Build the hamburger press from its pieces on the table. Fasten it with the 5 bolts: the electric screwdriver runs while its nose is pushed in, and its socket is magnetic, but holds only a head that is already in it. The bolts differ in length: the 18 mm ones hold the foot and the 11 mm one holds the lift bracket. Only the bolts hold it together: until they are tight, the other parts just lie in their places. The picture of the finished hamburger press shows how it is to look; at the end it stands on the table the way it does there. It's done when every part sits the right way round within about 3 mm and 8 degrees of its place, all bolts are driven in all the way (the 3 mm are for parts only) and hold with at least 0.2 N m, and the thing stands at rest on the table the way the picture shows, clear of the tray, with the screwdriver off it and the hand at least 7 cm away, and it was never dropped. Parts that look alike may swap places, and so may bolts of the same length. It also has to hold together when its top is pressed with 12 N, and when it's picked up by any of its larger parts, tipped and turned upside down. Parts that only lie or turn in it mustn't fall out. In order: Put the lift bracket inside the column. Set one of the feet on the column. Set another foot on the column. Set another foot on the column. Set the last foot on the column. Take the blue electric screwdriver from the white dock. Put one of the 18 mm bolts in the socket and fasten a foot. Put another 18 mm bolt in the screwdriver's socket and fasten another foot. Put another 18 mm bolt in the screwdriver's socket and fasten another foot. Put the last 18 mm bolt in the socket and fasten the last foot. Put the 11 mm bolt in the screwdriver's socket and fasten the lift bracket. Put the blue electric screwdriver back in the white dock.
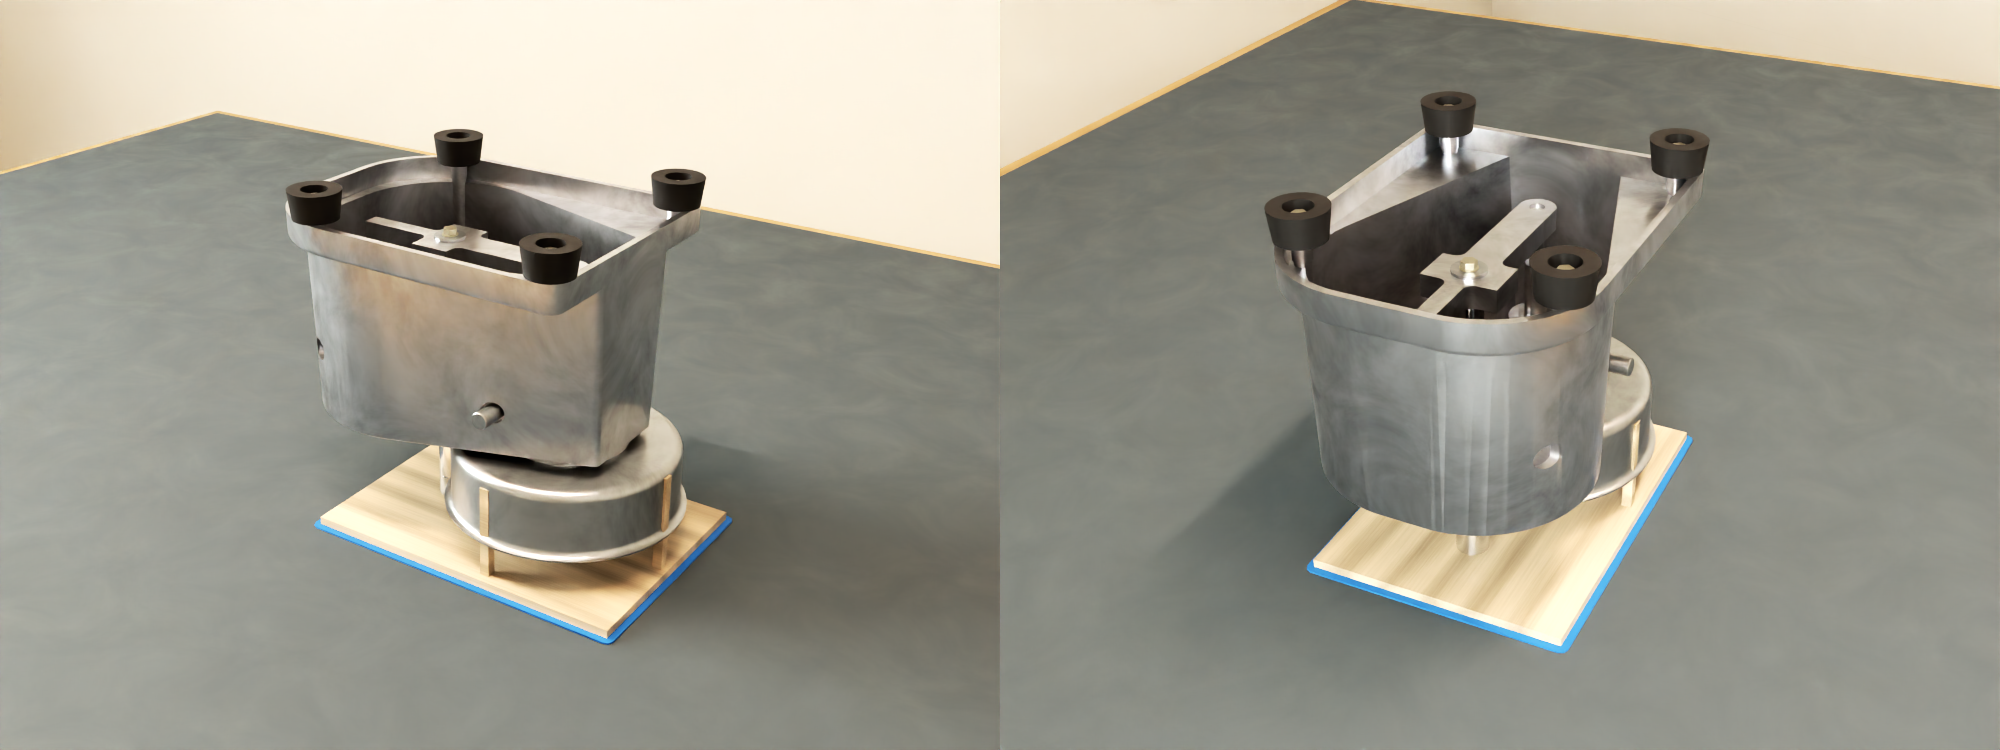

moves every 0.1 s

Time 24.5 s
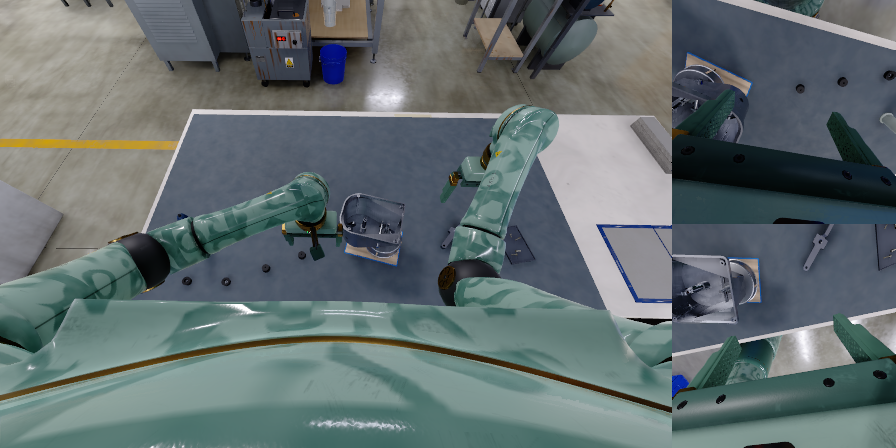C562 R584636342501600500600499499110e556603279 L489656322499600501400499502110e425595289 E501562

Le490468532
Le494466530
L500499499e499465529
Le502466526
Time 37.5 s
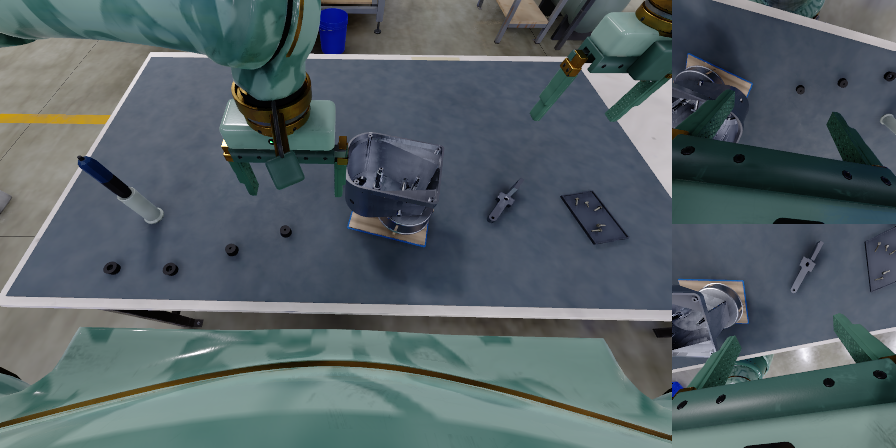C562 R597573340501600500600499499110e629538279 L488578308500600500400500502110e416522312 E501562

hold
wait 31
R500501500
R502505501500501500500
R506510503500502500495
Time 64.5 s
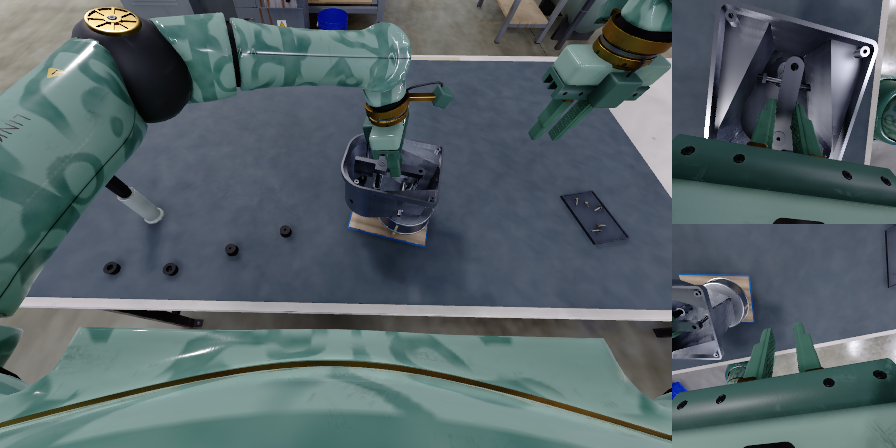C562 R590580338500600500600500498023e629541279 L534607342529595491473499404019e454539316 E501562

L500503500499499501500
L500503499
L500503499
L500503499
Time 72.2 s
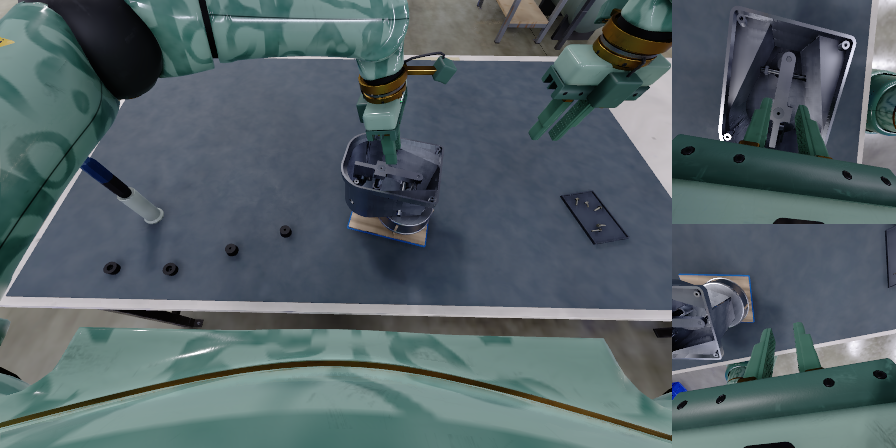C562 R590580338500600500600500498023e629541279 L531596342528596492472500404029e449531317 E501562

L457480490503508504505
L450492487503509504500
L448502485503510504506
L450510485503511505500
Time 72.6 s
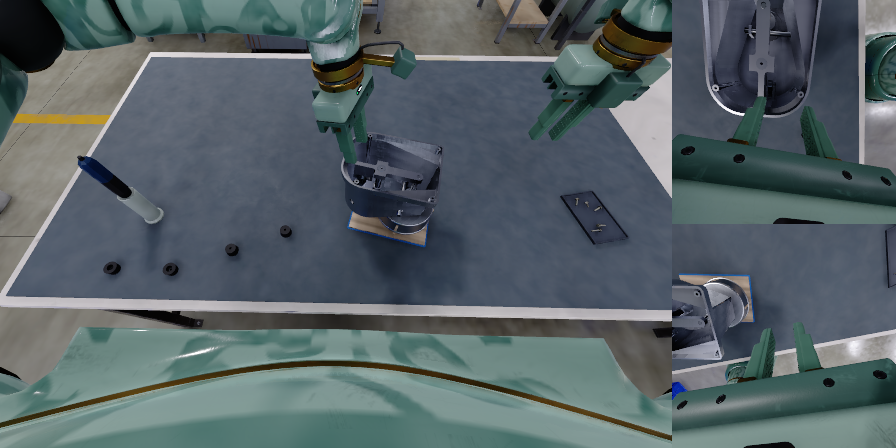C562 R590580338500600500600500498023e629542279 L509590337522597494459504409042e430526316 E501562

L452516486503512506505
L454522487503512506500
L456528487503512506500
L460533487503512506500
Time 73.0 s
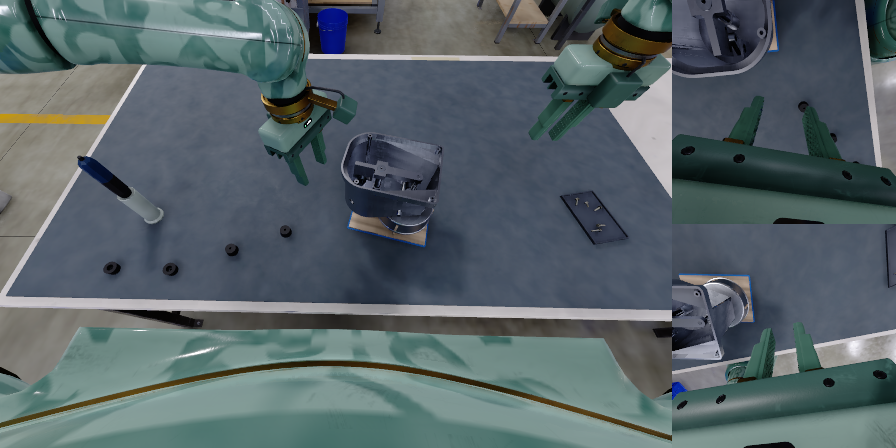C562 R590580338500600500600500498023e629541279 L490599332513599496443505418047e415529312 E501562

L464536489503512506500
L469540491502511505500
L473544492502510505500
L478546494502509505500
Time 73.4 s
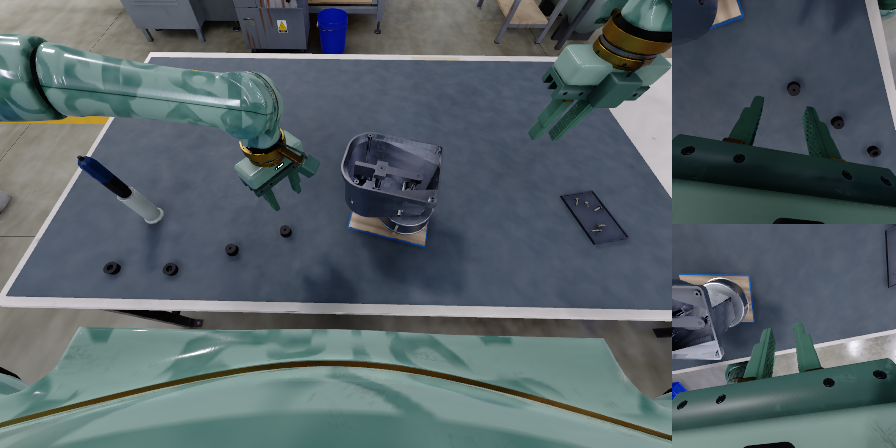C562 R590580338500600500600500498023e629541279 L476616328505600499430503429047e407538309 E501562

L483547494502508504500
L489542496501506503500
L495535497501505502500
L498526498
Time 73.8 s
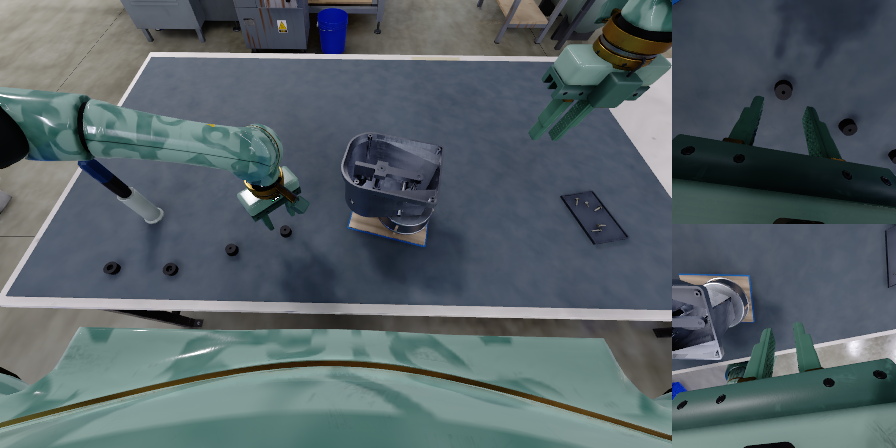C562 R590580338500600500600500498023e629541279 L471633326501600499423500436047e407549308 E501562

L500516499501501501500
L500507500
L500502500
hold
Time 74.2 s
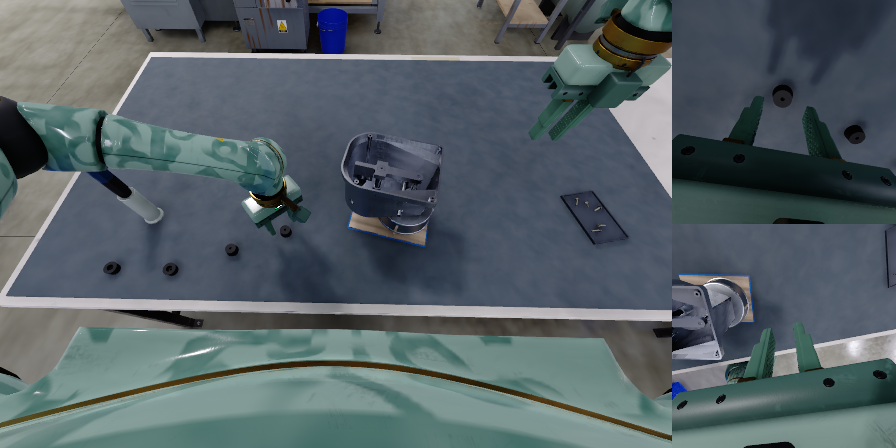C562 R590580338500600500600500498023e629541279 L470639326499600500422500438047e408552308 E501562

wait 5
L500500500500500500503
L500501500
L501504500500500500494
L500510501
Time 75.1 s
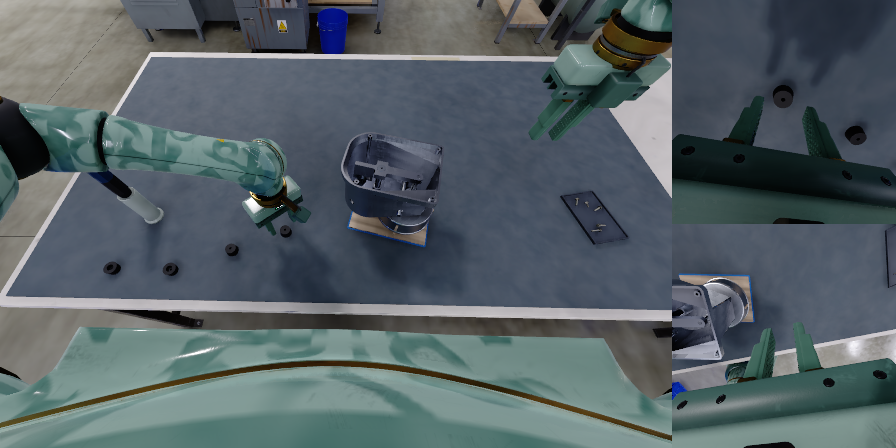C562 R590580338500600500600500498023e629541279 L471640326499600500422500437047e409552308 E501562

L500515501
L500516500500500500504
L500513500
L500510499
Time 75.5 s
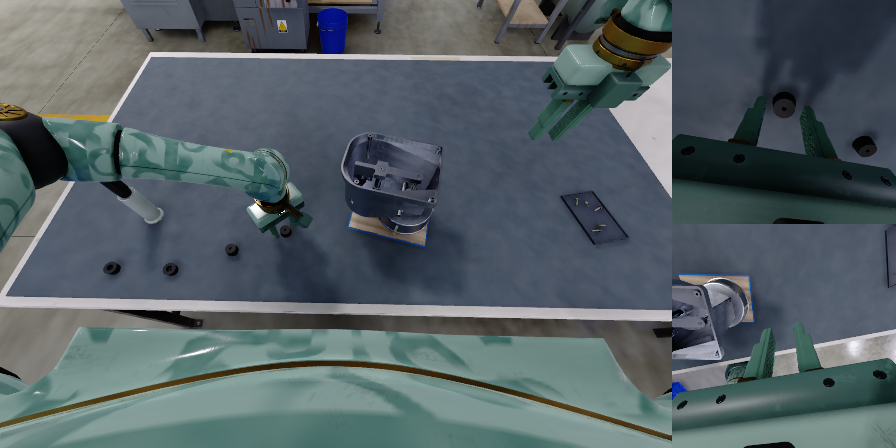C562 R590580338500600500600500498023e629541279 L471647326499600500422499437041e410557307 E501562

L500507500
L500504499
hold
hold
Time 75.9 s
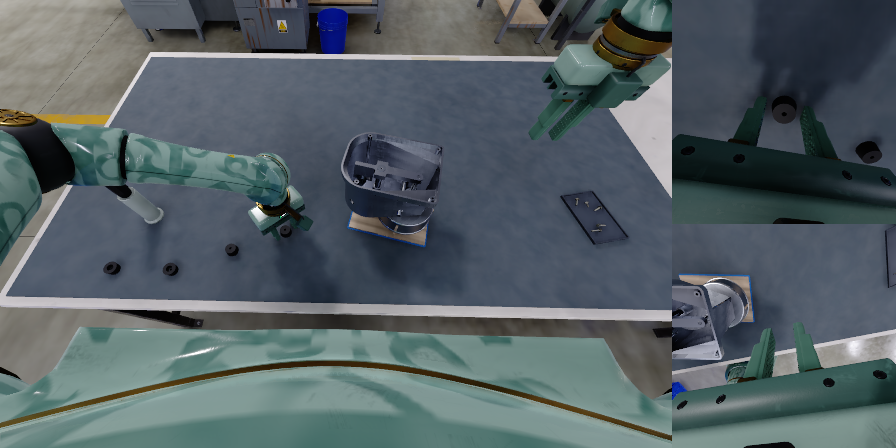C562 R590580338500600500600500498023e629541279 L471649326499600500422500437041e411558307 E501562

L500500500500500500460
hold
hold
hold
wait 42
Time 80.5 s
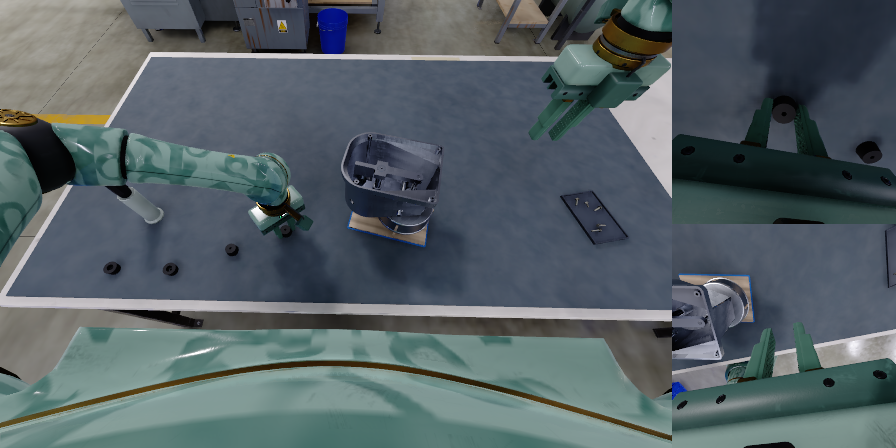C562 R590580338500600500600500498023e629541279 L471649327499600500422500437027e411558307 E501562

R496499500500498502500 L500495500
R492498501501496504504 L500490500500500499500
R485496502501491510500 L501480499500501497500
R478495502502486516500 L504471499500502494500
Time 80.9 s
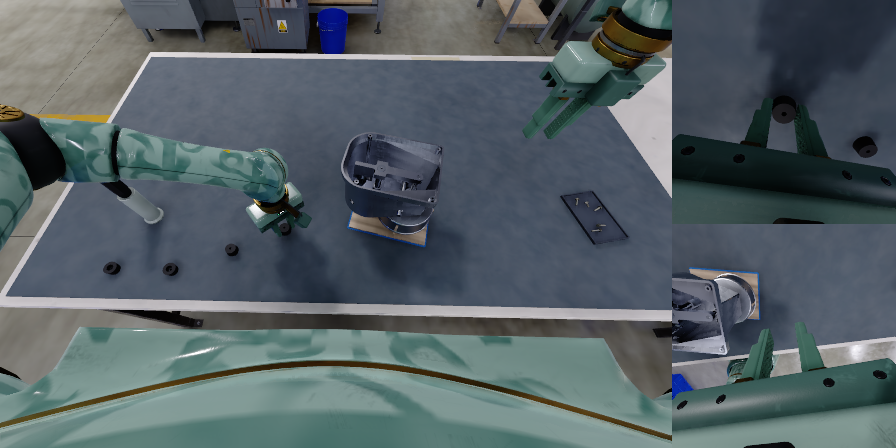C562 R586579338492600500600508506027e628542279 L471644326501600500422501438027e409555307 E501562

R473493504504481522500e499516498 L510463501500504489500
R472492505507478526507 L516459503500505485500
R471492505510477528500 L521459505500506482500
R471491505512477529505 L524461506501506480500
